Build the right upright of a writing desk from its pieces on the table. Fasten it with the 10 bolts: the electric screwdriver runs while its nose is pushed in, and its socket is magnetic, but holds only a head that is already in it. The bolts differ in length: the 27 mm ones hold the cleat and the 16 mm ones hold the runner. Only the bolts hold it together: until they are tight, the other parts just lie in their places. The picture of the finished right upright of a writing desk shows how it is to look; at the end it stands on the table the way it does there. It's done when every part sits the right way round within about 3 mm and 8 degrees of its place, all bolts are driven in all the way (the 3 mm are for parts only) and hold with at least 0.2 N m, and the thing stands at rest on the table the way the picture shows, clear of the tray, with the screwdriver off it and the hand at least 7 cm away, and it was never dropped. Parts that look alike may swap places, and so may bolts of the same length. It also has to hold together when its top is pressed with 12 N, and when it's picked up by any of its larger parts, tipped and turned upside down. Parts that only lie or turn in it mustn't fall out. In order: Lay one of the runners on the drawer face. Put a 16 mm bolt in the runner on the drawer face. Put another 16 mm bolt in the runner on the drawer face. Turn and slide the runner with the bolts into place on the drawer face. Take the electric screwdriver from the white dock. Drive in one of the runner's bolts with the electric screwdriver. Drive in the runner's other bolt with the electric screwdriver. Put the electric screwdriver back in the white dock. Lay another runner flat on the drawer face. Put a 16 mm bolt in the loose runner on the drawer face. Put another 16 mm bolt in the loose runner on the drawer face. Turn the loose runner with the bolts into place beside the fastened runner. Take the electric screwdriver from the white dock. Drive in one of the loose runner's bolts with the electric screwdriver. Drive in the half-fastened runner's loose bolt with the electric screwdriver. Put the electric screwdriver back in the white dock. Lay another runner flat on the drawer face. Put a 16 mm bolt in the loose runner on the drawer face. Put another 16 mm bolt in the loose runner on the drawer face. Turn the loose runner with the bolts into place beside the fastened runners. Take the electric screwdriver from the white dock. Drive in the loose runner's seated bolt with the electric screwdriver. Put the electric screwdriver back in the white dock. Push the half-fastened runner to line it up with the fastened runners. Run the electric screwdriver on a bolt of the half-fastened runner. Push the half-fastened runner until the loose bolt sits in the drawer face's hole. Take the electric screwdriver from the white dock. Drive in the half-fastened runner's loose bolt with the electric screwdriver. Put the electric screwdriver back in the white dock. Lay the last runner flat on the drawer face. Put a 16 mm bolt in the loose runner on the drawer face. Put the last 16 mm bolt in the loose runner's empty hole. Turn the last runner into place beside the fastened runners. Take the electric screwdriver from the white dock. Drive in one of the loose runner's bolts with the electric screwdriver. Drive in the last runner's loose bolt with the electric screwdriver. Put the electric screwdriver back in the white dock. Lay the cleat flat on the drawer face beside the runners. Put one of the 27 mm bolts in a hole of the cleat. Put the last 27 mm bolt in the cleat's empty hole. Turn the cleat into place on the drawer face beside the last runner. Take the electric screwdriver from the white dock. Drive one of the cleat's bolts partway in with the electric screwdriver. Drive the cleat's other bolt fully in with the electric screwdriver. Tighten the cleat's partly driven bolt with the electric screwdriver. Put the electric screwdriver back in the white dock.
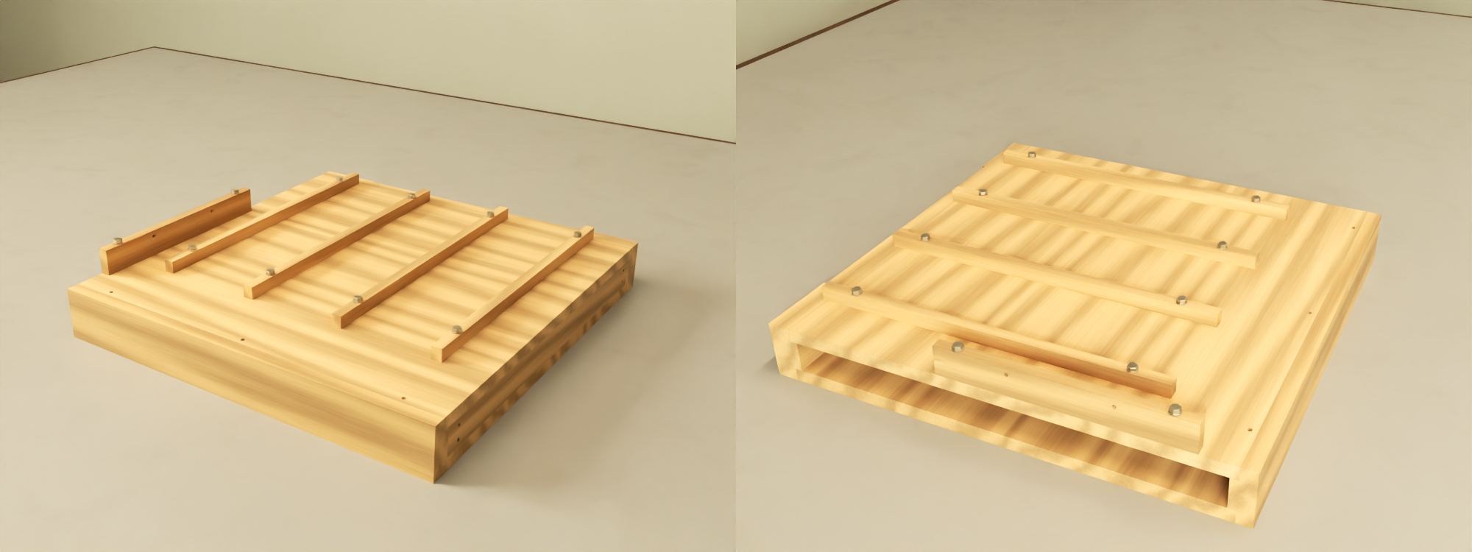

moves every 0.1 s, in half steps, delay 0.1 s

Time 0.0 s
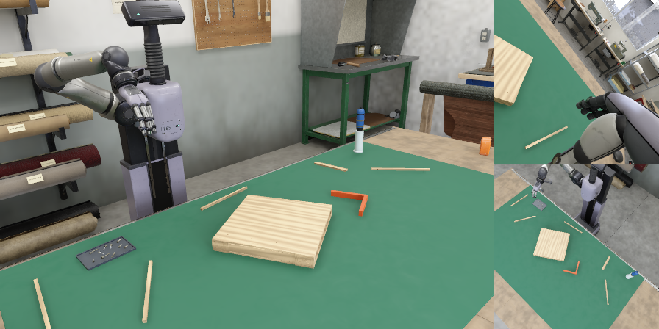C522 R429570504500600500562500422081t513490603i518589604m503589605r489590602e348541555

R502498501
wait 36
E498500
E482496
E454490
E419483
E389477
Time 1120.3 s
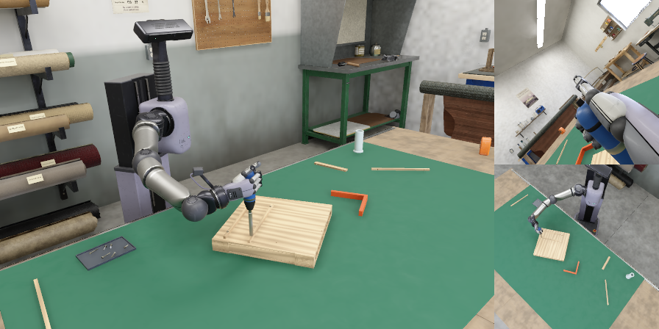C522 R502605504542480589589492456000t558579566i518539578m504532572r491532570e418608534

hold
hold
R499506501
Rm500500492
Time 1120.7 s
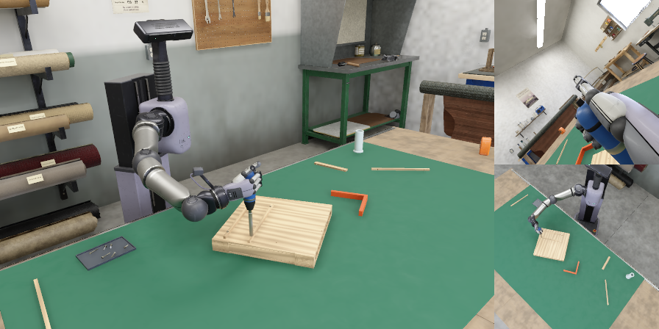C522 R502605504542480589589492456000t558579566i518539577m504532572r491532570e418608534

Ri500498493m500500492r500499494
R499506499i500498492m500500492
Rr500499493
hold
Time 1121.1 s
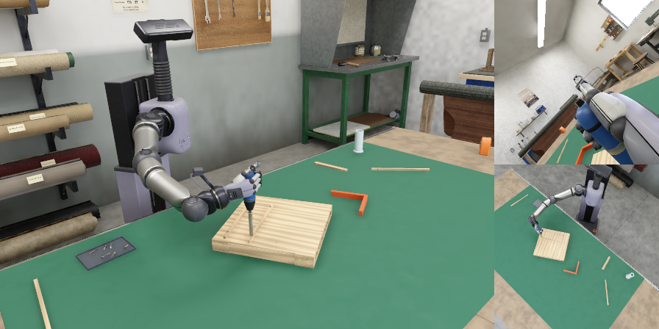C522 R502605505542481589589491456000t558579566i518538577m504531571r491531569e418608534

hold
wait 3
R499500499
R499488499
R499476499e499476499
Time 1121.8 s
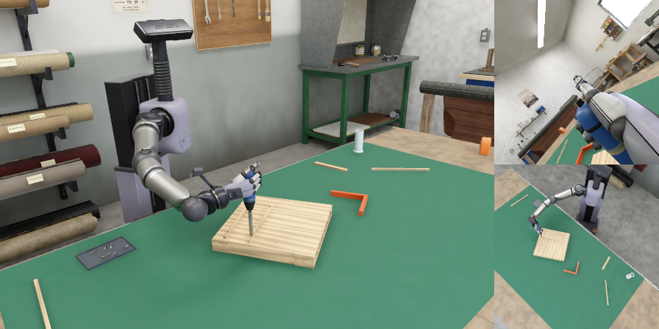C522 R502605504542481589589491456000t558579566i518538577m504531571r491531569e418608534

R499472499
hold
Rm500500491
hold
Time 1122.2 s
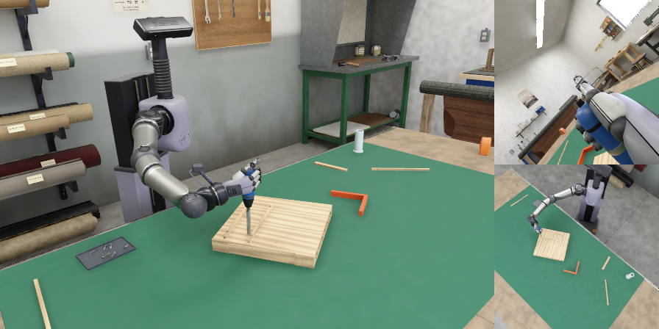C522 R502602504542480588589493456000t557579566i518537577m504530571r491530568e417605534

hold
Rr500500494
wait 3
Ri500498493m500500492
Ri500499494m500501493r500500495
hold
hold
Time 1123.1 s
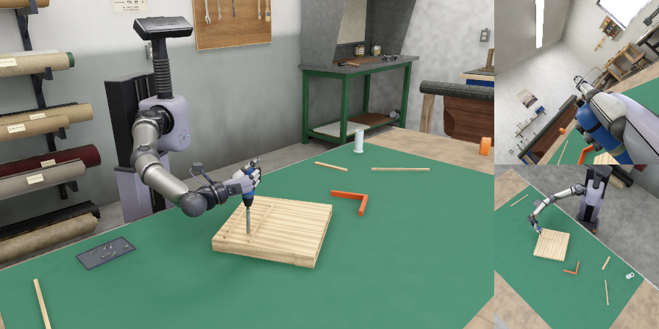C522 R502602504543480588589493455000t557579566i518537577m504530570r491530568e417605534

hold
hold
Rm500500493r500500495
Ri500499494
hold
hold
hold
hold
hold
Rm500501494
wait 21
E504500
E524502
E555505
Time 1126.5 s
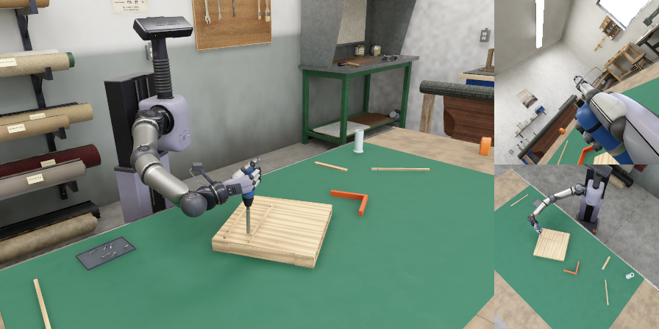C522 R502602504543480588589493455000t557579566i518538577m504530571r491530569e417605534

E587508
E608510
E610510
E593509
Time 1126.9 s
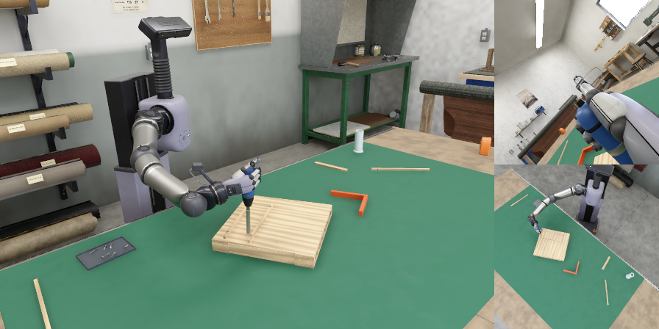C522 R502602504543480588589493455000t557579566i518538577m504530571r491530569e417605534

E561506
hold
hold
hold
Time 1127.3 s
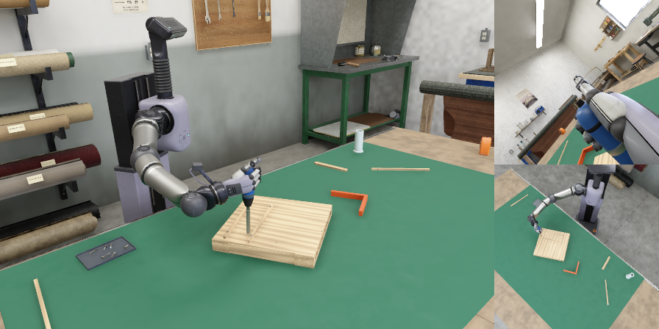C522 R502602504543480588589493455000t557579566i518538577m504530571r491530569e417605534

hold
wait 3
R500490504
R500476504
R498456504
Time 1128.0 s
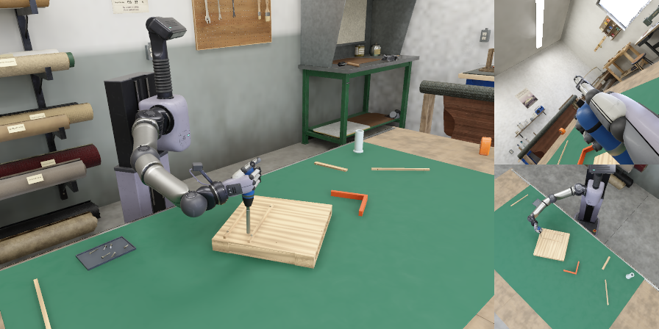C522 R502602504542480588589493455000t557579566i518538577m504530571r491530569e417605534

R498434504
R496424504
R498424504
R498440504
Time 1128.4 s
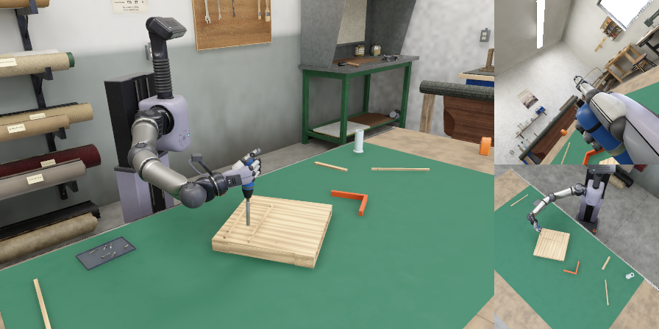C522 R502594504542480588589493456000t557579566i518538577m504530571r491530569e416601534

R498462502
hold
R500490504
hold
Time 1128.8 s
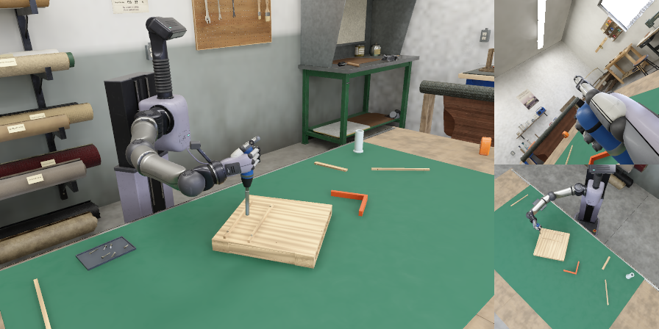C522 R502587504543481588589493455000t557579566i518538577m504530571r491530569e415599533

hold
hold
R498496504
B502505500
B505512500
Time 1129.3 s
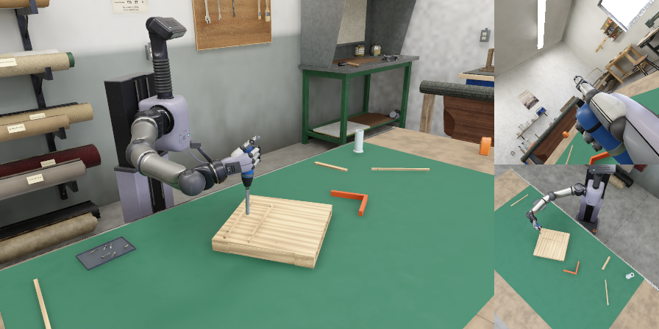C522 R502586504543480588589493455000t557579566i518538577m504530571r491530569e415599533

B509520500
B513528500
B516536500
B519542500
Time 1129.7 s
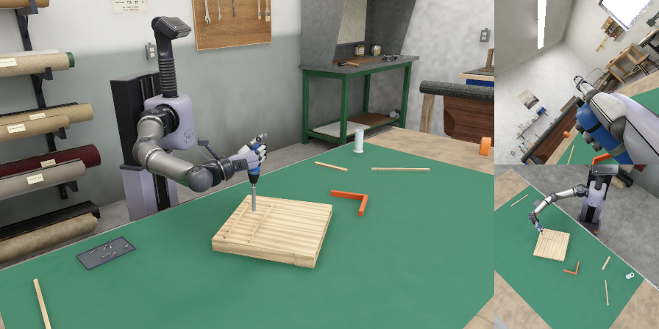C522 R508586510542480588589493456000t557579566i518538577m504530571r491530569e421599539

B521547501
B524552501
B526557500
B527561500
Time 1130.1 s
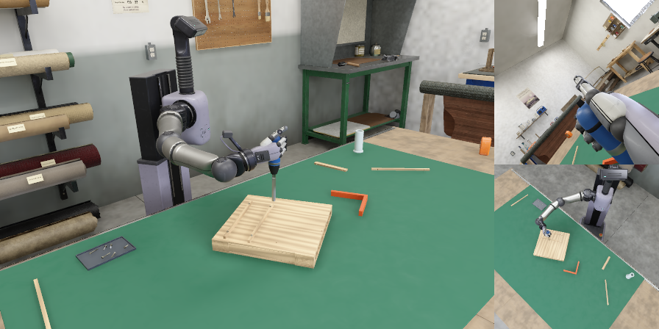C522 R524586526542480588589493456000t557579566i518538577m504530571r491530569e437599555

B528563500
B528564501
B528564501
B528563500
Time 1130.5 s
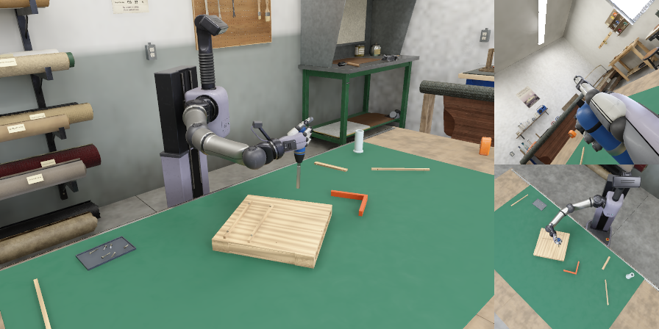C522 R545586547542481588589493456000t557579566i518538577m504530571r491530569e458599576

B528561500
B526558500
B524554500
B522549500
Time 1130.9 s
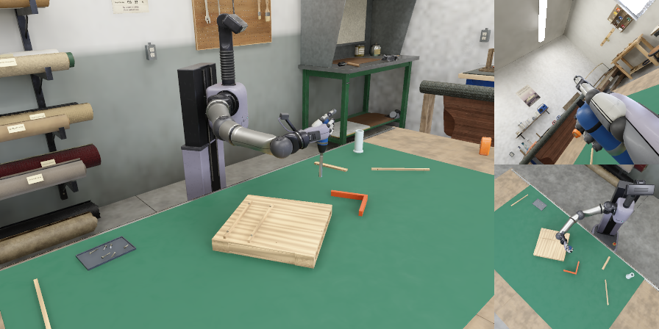C522 R566586567542481589589493456000t557579566i518538577m504530571r491530569e479599596

B520544501
B517538501
B514531500
B511523500
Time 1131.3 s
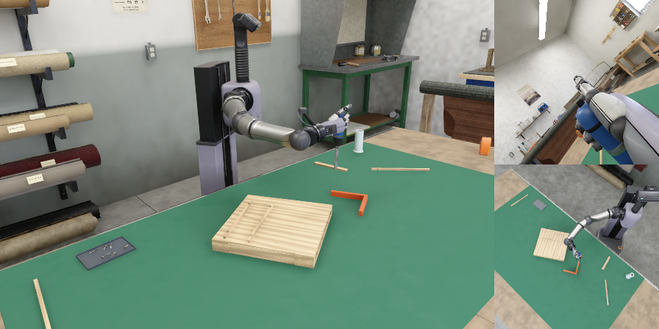C522 R582586583542481589589493456000t557579566i518538577m504530571r491530569e495599611

B507515500
B503508500
hold
hold
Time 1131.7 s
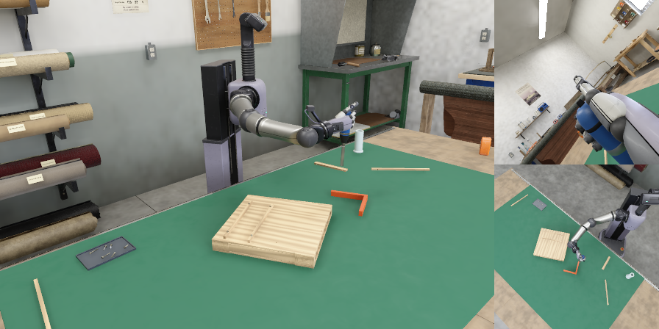C522 R588587588542480589589493456000t557579566i518538577m504530571r491530569e500599617

hold
hold
hold
hold
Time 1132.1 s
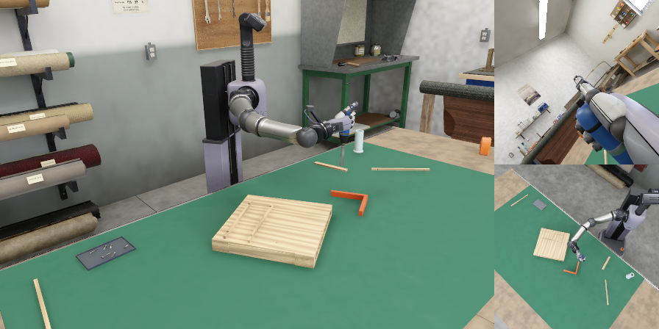C522 R587587588542480589589493456000t557579566i518538577m504530571r491530569e500599617

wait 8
R501496508
R505498526498496500500
R513498549500492500500
R525500580500486500500
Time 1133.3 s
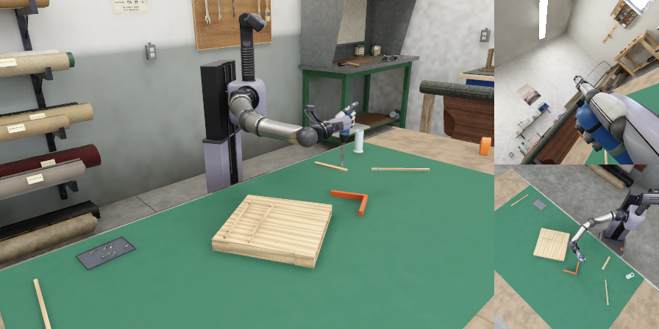C522 R588586589542480589590493456000t557579566i518538577m504530571r491530569e500599617

R534498605500482500500
R541498622500480500500
R546496632500478500500
R547496636500478500500
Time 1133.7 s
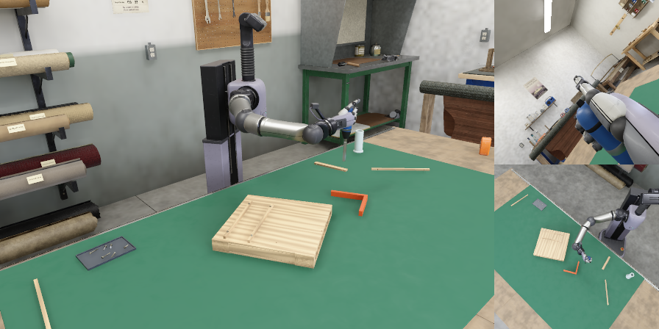C522 R592587603534480592593493464000t557580566i518538577m504530571r491530569e497599617

R547496638500478498500
R547496638500478498500
R547496638498478498500e537512506
R547496638498478500500
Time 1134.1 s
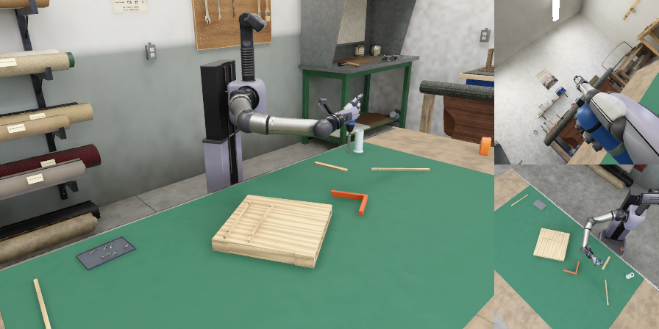C522 R600587624523479595597492475000t557580566i518538577m504530571r491530569e499599617

R547496636500478500500
R545494636500478500500
R545496638500478500500
R545494638500478500500
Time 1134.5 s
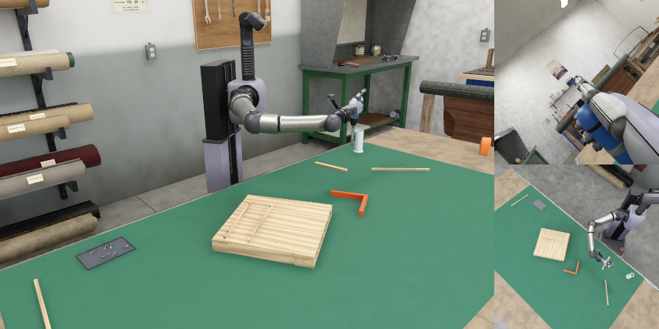C522 R607586645511479597599492487000t557580566i518538577m504530571r491530569e506601618

R545494638500478498500
R545494636500478498500
R543498638500478498500
R543500638498478500500
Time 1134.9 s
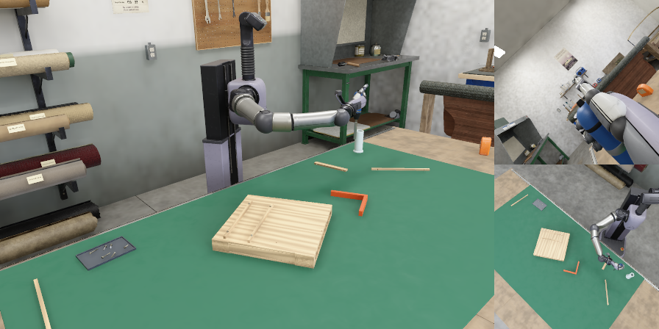C522 R614586666498478598600491500000t557579566i518538577m504530571r491530569e517602622

R545500638498478500500
R545498636500478500500
R542498630500478498500
R534500613500482500500
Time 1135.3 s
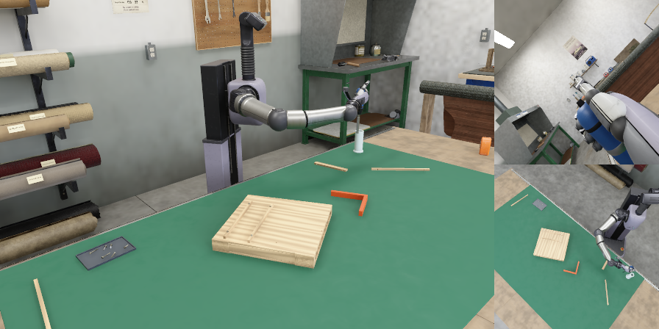C522 R621586687486478597599491512000t557579566i518538577m504530571r491530568e531602630

R526500594500486500500
R519498568498490500500
R513496549
R507496529498496498500
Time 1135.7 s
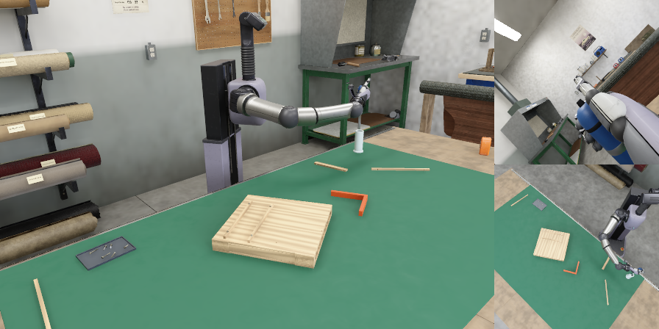C522 R626587703477477595597491521000t557579566i518538577m504530571r491530568e541602638

hold
hold
hold
hold
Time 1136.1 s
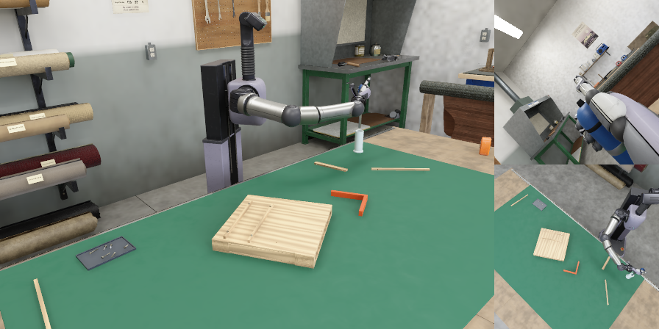C522 R627587706476478594597491523000t557579566i518538577m504530571r491530568e543602641

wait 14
R498508502e500516500
R498520502500500498500
R498536500
R498546500
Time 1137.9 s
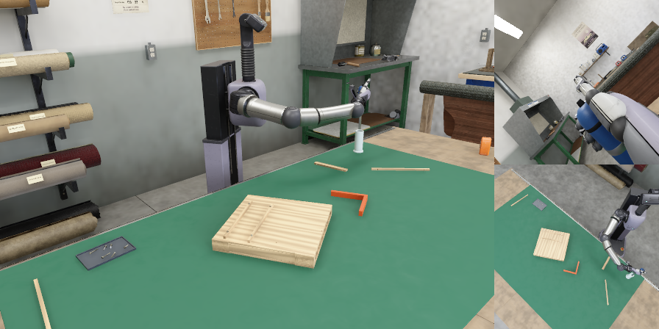C522 R627589706476478594597490523000t557579566i518538577m504530571r491530568e543604641

R498556502
R498562502
R500564502
R500564502
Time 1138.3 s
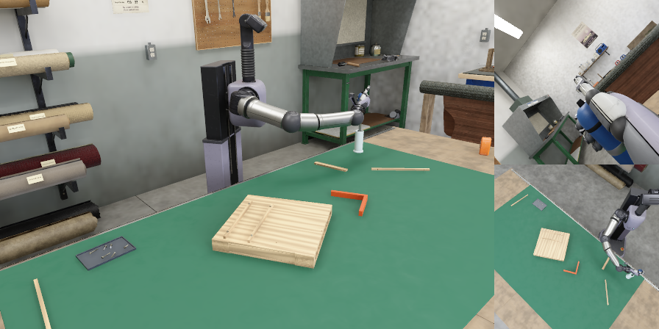C522 R627598706475477594597490523000t557579566i518538577m504530571r491530568e543609642

R500562502
R498556502
R496548502
R496536504
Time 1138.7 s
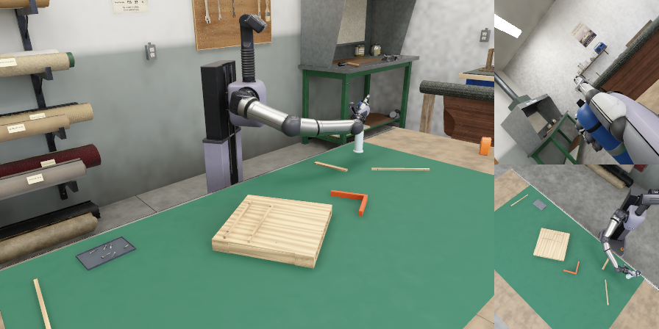C522 R627608706476477594597490523000t557579566i518538577m504530571r491530568e543613644

R496522502
hold
R498502502
hold
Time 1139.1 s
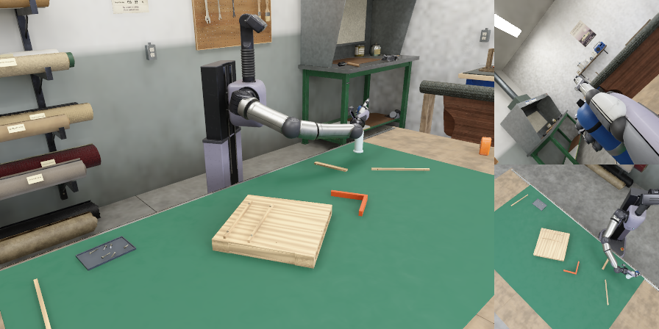C522 R627611706476477594597490523000t557579566i518538577m504530571r491530568e543616644

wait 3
R498500502
R498504502
R496506504
R496508504
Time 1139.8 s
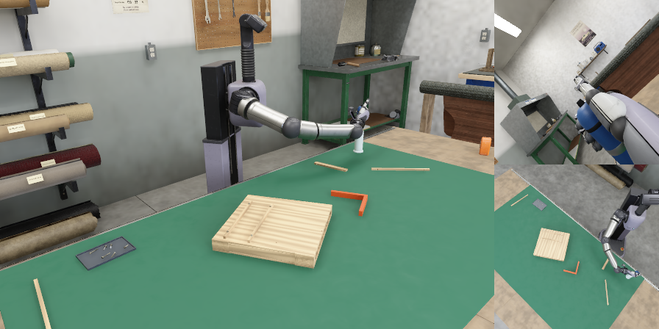C522 R627612706476478594597490523000t557579566i518538577m504530571r491530568e543616645

R498508502
R498506502
R498504502
hold
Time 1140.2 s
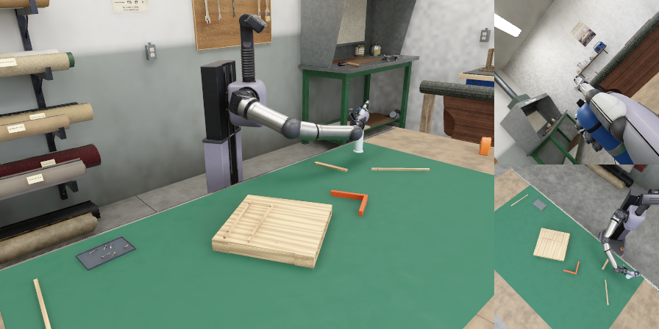C522 R627614706476478594597490523000t557579566i518538577m504530571r491530568e543617645

hold
hold
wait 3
R498498502t497501501i500499496m500501496r500501497
Ri501507502m500509506r500507505
